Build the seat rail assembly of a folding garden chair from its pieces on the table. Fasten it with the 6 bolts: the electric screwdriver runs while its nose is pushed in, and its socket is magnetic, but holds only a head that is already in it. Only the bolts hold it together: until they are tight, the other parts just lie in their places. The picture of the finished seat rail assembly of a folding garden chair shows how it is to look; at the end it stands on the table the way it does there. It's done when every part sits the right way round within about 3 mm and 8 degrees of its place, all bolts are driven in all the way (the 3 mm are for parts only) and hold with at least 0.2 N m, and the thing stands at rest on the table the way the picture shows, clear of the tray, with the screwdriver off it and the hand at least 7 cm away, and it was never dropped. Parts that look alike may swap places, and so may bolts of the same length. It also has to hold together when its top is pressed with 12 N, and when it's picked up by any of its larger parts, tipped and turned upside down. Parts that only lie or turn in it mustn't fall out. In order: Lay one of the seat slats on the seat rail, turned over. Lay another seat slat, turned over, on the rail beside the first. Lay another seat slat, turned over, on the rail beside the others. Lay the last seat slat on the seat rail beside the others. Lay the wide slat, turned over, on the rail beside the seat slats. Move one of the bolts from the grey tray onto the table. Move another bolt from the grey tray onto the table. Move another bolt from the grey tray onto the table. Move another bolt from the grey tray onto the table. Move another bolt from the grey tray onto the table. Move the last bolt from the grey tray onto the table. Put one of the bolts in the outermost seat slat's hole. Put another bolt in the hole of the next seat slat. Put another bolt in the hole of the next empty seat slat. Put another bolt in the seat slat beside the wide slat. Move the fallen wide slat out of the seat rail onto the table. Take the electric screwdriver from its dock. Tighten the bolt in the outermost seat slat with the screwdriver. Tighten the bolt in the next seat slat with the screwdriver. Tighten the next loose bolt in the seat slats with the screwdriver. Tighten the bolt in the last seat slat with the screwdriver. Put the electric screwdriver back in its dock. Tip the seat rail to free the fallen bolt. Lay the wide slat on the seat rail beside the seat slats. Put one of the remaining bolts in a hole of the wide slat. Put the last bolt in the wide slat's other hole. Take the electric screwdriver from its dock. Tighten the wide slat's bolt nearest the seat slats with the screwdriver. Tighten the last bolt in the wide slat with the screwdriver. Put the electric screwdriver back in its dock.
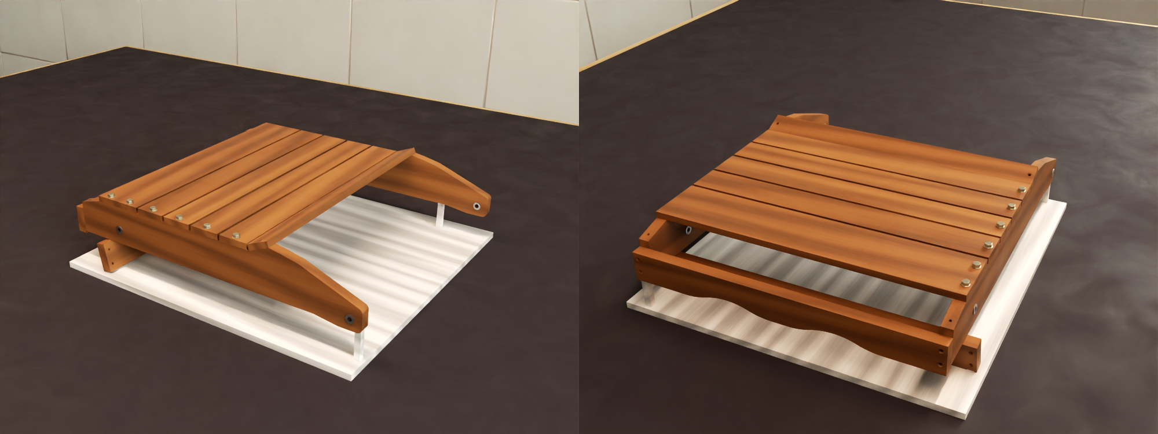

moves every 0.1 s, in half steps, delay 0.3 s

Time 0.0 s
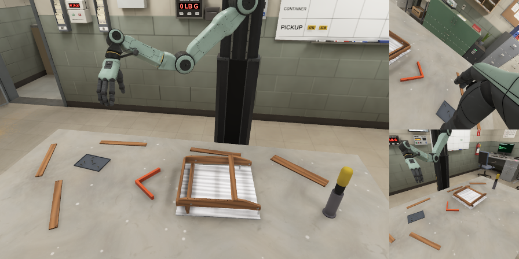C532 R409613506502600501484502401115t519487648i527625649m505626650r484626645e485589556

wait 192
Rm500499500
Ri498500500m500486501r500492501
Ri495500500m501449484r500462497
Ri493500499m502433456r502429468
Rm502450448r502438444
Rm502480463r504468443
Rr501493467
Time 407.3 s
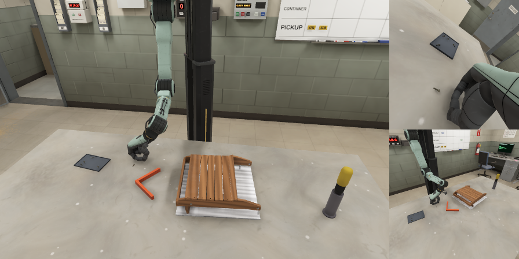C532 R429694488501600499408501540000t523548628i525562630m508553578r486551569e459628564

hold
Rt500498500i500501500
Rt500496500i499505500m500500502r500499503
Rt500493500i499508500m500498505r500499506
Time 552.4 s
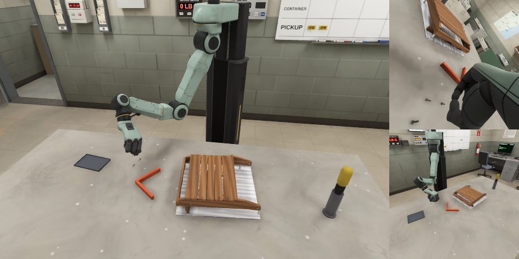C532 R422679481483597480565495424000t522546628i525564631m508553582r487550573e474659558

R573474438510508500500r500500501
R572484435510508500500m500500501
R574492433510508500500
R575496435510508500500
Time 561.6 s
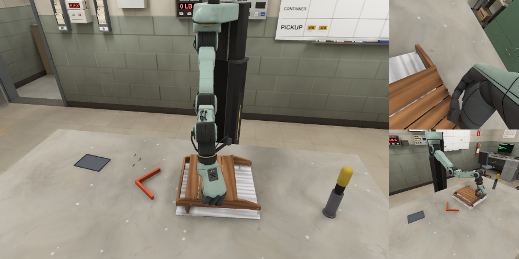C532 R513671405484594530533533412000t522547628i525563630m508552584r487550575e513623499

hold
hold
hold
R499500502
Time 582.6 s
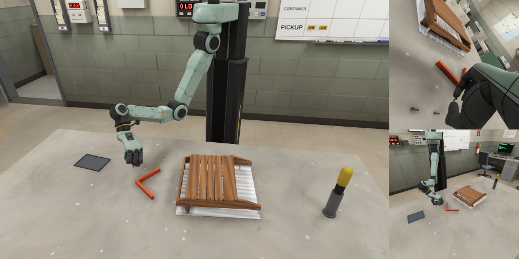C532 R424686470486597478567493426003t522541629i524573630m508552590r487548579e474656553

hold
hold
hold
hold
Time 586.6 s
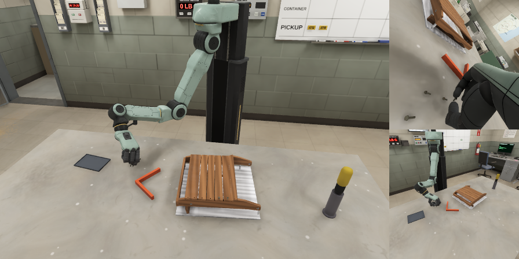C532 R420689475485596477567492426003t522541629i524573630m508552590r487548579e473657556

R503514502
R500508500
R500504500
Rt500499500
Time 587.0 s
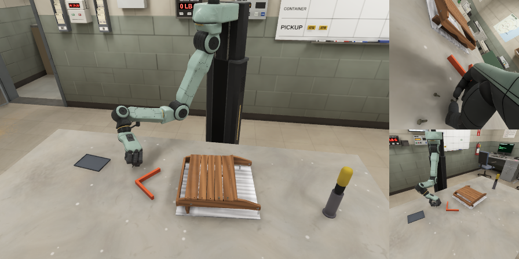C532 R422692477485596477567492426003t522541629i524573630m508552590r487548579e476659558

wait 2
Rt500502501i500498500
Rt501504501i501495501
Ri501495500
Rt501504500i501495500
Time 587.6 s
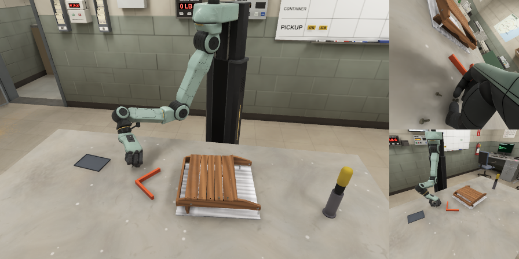C532 R422694477485596477567493426003t522541628i524573630m508552590r487548579e476659558

Rt500503500i500495500
Rt500503500i500495500
Rt500503500i501495500
Rt500500499i500499499
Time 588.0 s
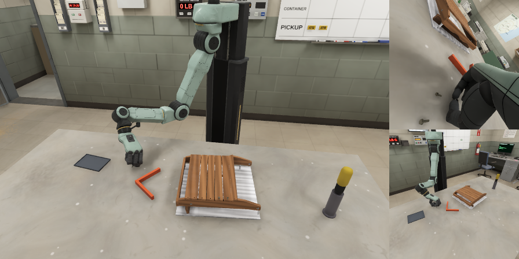C532 R422693477485596477567492426000t523545629i525568631m508552590r487548579e476659558

Rt500502498i500498498m500500497r500500498
Rm500499496r500500496
Ri500497499
Rm500500496r500500497
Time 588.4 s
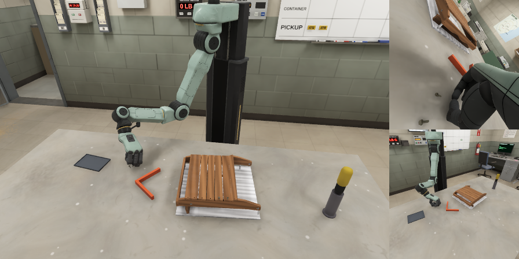C532 R422693477485596477567492426000t522546629i525566631m508552590r487548579e476659558

Rr500501497
Rm500500497
Rm500501498r500501498
hold
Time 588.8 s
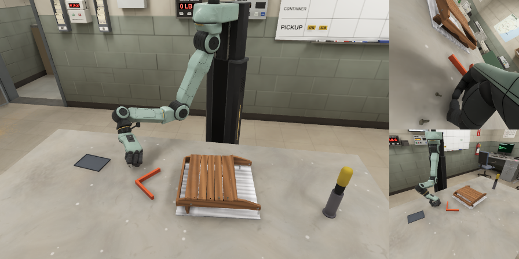C532 R422693477485596477567492426000t522546628i525566630m508552584r487548575e476659558

R499498502m500501499
R499496502
R500492500
R500490500t501503499
R500488500
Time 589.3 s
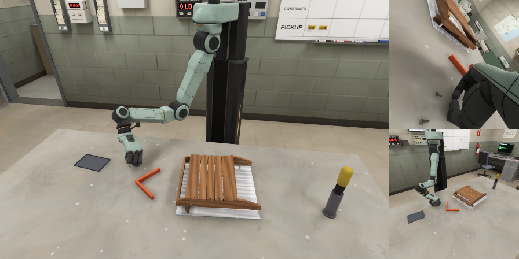C532 R422693477485596477567492426000t522546628i525566630m508553582r487550572e476660558

R500490500
R498492499
R498494499
hold
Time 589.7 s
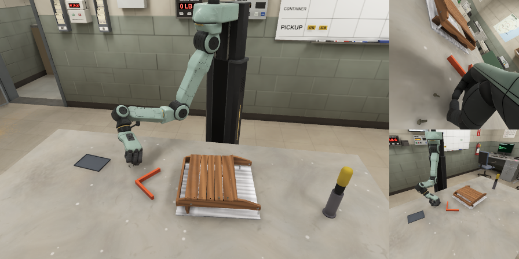C532 R422691477485596477567492426000t522546629i525565630m508553581r487550572e476659558

hold
hold
hold
hold
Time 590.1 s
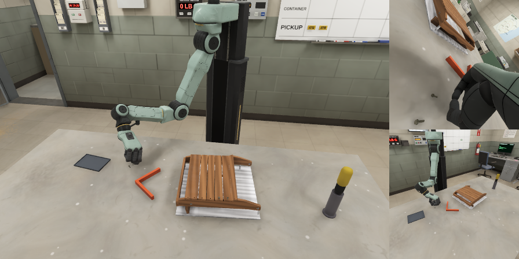C532 R422690477485596477567492426000t522546629i525565630m508553581r487550572e475659558

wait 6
R503496500i500499500
R509486495502500501500t500502499
R520470485502502501500m500500501r500500501
R531446474504504501500
R540430466507506501500
R549428458508506499500m500499501r500500501
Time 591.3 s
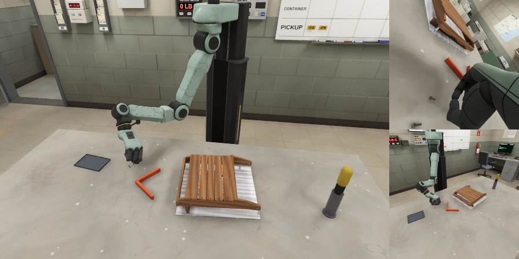C532 R423688476485596477567493426000t522547629i525565631m508553581r487550572e476659558

R557436454508508499500m500499502
R564448446510508500500r500500501
R570462441510508500500
R573474438510510500500
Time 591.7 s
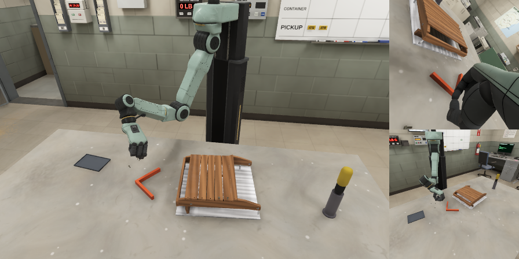C532 R433673468483597483564498423000t522547628i525565631m509552583r487550574e477657552

R574484436511510499500
R577494436511510499500
R577498436510510500500r500500501
R578500437510510500500
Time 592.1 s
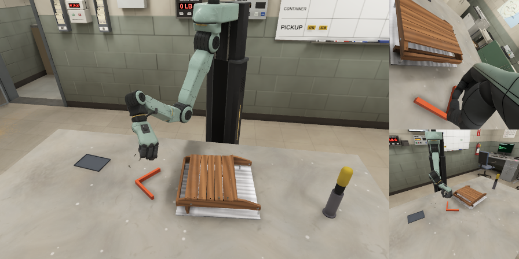C532 R448666455482598493557505418000t522547628i525565631m509552584r487550574e481655541

R577500436510510500500
R576500438510508500500
R576498438510510500500
R575500435510510500500
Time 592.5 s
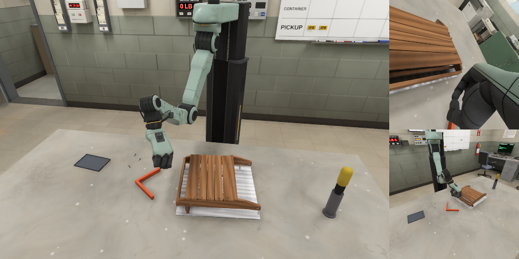C532 R466665441482598504551513415000t522547628i525565631m509552584r487550575e489651531

R577502433510510500500
R578502434509510502500
R578502434509510502500
R578502434510510500500
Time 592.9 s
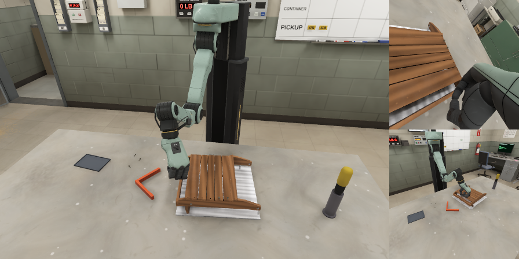C532 R482666427482597515544521413000t522547628i525565631m509552584r487550575e496644519

R574504439508508499500t501501500
R564506446506508499500
R551508456504506501500
R535506469503504500500
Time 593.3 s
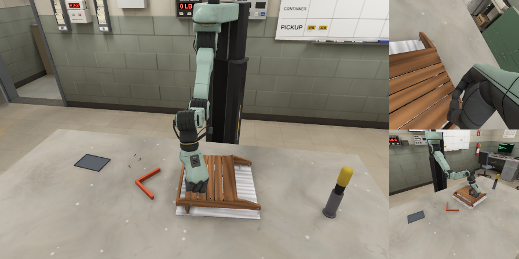C532 R498666415483595524537529412000t522547628i525565631m509552584r487550575e505633507

R519502482
R505500494498502499500
R500500500
hold
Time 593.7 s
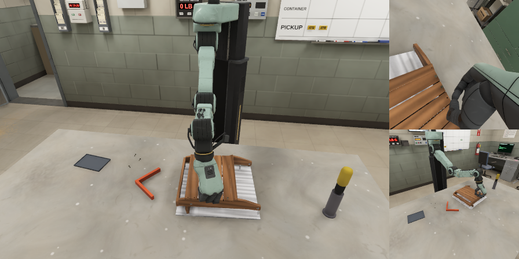C532 R510668405484594531533534412000t523547629i525565631m509552584r487550575e512621498

hold
hold
hold
hold
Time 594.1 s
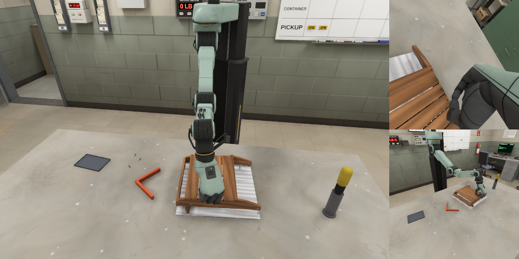C532 R511668405484594530532534412000t523547629i525565631m509552584r487550575e512620498

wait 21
Ri500498499
hold
hold
hold
hold
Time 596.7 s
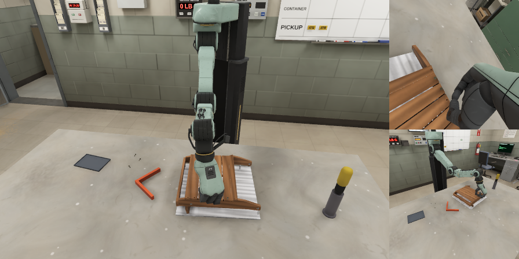C532 R511668405484594530532534412000t523546629i525565631m509552584r487550575e512620498

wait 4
R503502500
R507506503
R511508506
R509510505t500501499
R506510502
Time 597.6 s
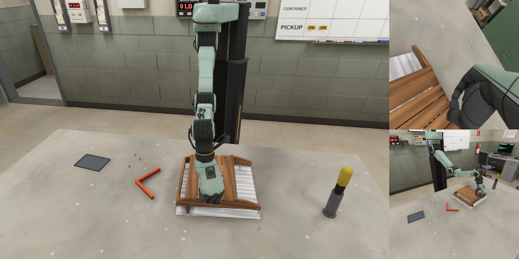C532 R511668405484594530532534412000t523546629i525565631m509552584r487550575e512620498

R504508501
R502504501
R500502500
hold
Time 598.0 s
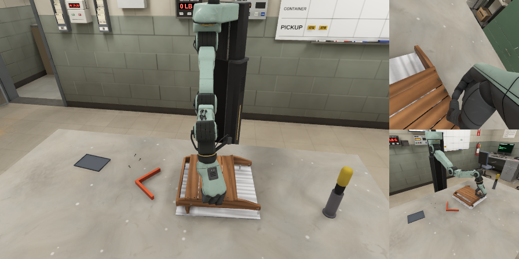C532 R513670405484594530532533411000t523546629i525565631m509552584r487550575e513622499

hold
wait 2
R499504502
R499506502
hold
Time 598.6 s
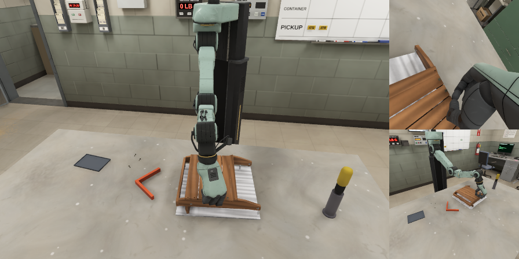C532 R513671405484594530532534412000t523546629i525565631m509552584r487550575e513622499

R500504500
hold
R500502500
hold
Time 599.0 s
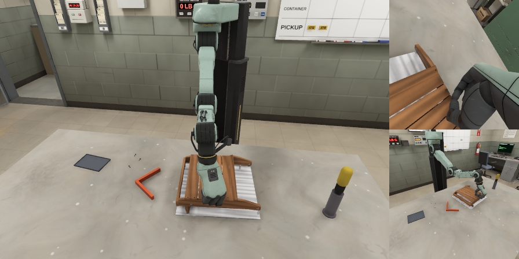C532 R513671406484594530532533411000t523546629i525564630m509552584r487550575e513623499

hold
R500504500
R500506500
hold
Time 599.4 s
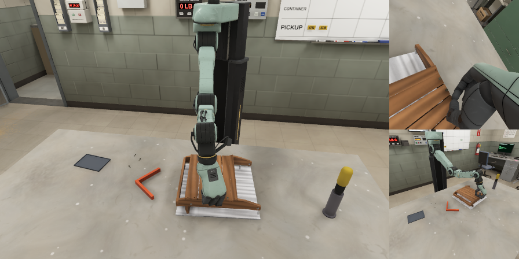C532 R513671406484594530532533411000t522545629i525564630m509552584r487550575e513623499

Rt500503499
hold
hold
Rt500501500
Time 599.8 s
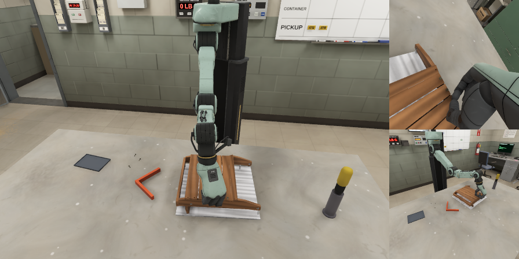C532 R513672406484594530532533411000t523545629i525563630m509552584r487550575e513623499

Rt500499500
Ri500501500
Rt500498500
Rt500496500i499506500m500500502r500499502
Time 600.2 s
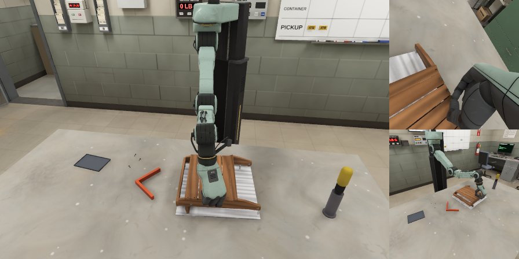C532 R513672406484594530532534412000t522546629i525564630m509552584r487550575e513623499

Rt500494500i499508500m500500504r500499503
Rt500496500m499500504r500499503
Rr500500502
Rm500500502r500500502
